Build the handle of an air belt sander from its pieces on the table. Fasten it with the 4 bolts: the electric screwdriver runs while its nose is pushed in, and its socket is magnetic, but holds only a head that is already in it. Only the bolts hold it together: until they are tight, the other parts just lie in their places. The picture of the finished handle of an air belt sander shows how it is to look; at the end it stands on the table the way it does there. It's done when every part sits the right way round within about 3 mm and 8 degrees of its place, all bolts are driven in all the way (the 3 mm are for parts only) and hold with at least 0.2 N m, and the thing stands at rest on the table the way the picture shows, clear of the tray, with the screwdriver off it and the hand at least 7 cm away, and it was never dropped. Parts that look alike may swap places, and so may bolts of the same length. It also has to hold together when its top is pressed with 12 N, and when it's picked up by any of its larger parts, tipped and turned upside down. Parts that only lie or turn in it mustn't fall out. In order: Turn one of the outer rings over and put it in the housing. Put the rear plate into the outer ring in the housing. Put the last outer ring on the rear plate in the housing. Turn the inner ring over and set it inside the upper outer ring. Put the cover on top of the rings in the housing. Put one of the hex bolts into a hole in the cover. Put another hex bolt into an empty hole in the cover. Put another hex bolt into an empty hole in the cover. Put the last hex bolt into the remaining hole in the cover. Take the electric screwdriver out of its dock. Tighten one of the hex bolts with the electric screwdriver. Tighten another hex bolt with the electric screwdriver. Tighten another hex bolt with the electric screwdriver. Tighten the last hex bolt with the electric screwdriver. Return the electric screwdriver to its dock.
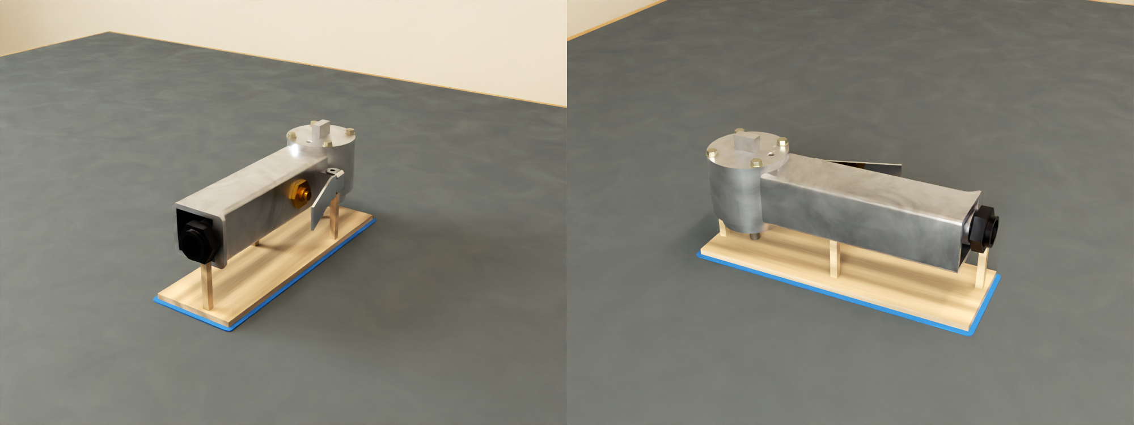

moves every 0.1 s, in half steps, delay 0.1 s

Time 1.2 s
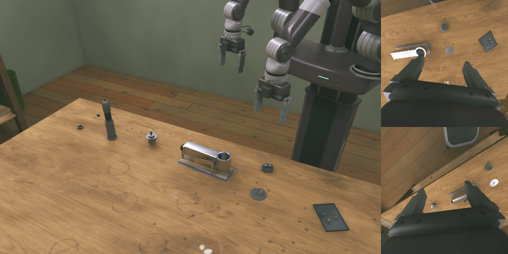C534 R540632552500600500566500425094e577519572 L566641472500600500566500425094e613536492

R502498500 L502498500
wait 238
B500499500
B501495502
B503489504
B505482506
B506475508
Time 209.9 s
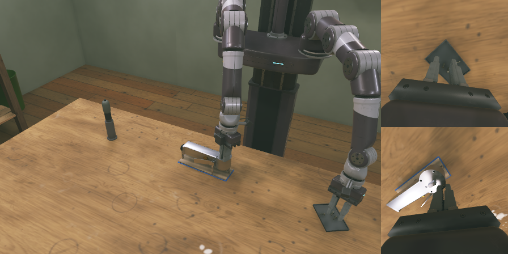C534 R530691474495600497560500420008e535574513 L620707420483597483432500573027e628591465

R500500504
hold
hold
hold
R498498502500500500514
R498498502500500500504
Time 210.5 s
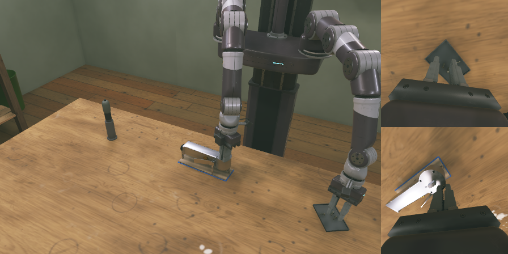C534 R531691474495600497560500420008e535575513 L620707420483597483432500573027e628591465

hold
hold
R502498504
R500492504
R498486502
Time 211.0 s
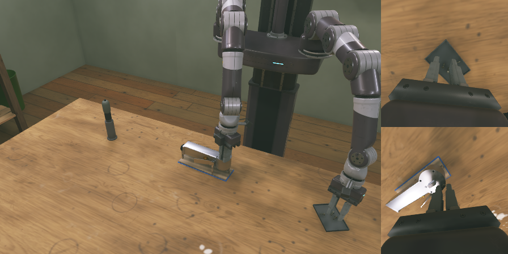C534 R531691474495600497560501420012e535575513 L620707420483597483432500573027e628591465

R498478500
R500472500
R500478504
R498484502
R498492502
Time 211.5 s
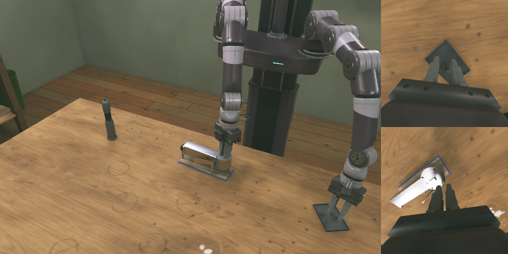C534 R531686474495600497560500420012e535570513 L620707420483597483432500573027e628591465

hold
hold
hold
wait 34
L500498504500500500497
L500502504
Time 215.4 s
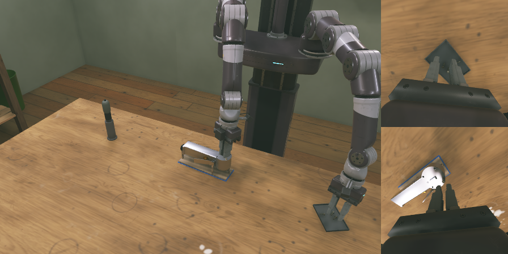C534 R530685474495600497560501420012e535569513 L620707420483597483432500573026e628591465

L500504504500500500497
L500504502
L500504502502500498497
L498506504
L498506504500500500497
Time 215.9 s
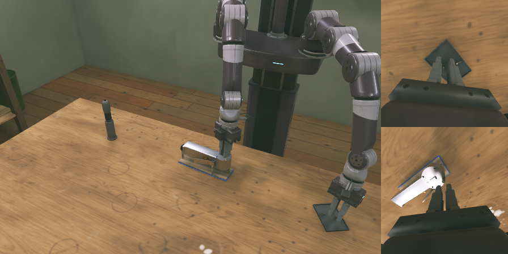C534 R530685474495600497560501420012e535569513 L620709420484597485432500573018e627593465

L500506502
L500508502500500500497
L498508504
L498508504
L500504502
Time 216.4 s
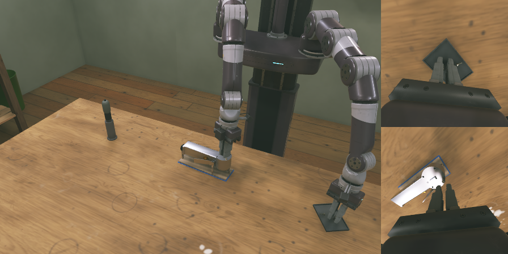C534 R530685474495600497560501420012e535569513 L620712420483597485432500573012e627596466

L500502504
L500502504
L498502502
L498500502
L500498502
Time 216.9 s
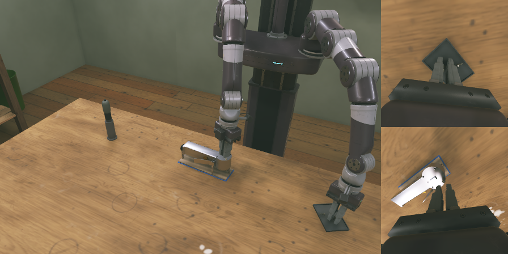C534 R530685474495600497560500420012e535569513 L620713420484597485432500573012e627598466

hold
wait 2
L498498502
hold
L498498502498500500497
hold
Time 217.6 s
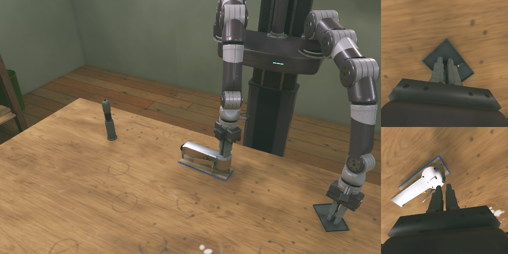C534 R530685474495600497560501420012e535569513 L620713420484597485432500573010e627598466

L498498504500500500497
hold
hold
L500498502
hold
hold
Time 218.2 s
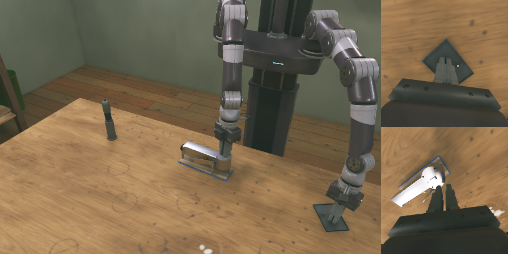C534 R530685474495600497560501420012e535569513 L620713420483597485432500573003e627598466

hold
hold
hold
hold
hold
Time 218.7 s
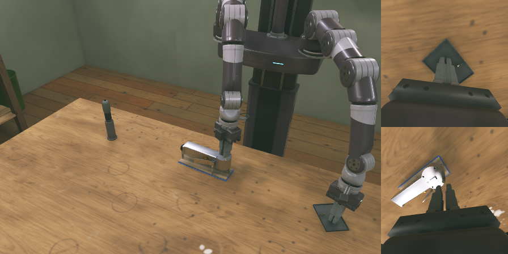C534 R530685474495600497560501420012e535569513 L620713420483597485432500573003e627598466

hold
hold
hold
hold
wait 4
Le499510510
